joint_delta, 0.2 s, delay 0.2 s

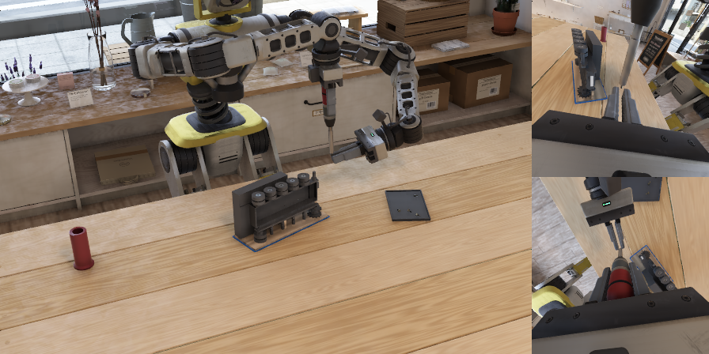R joints 105 -8 -85 79 -76 92 14, 360 136 1021, 0 6 -100, 96 -28 -2, 31. L joints 49 62 -72 94 -31 70 -103, 362 157 874, -25 -93 -26, -97 26 1, 7. Torso joints 368. Base. Camera 1830 -756 1752, -79 38 -47, 45 89 -4

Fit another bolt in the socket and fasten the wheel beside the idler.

R527571527525527546467490 L566507477465450550644501 B500500500
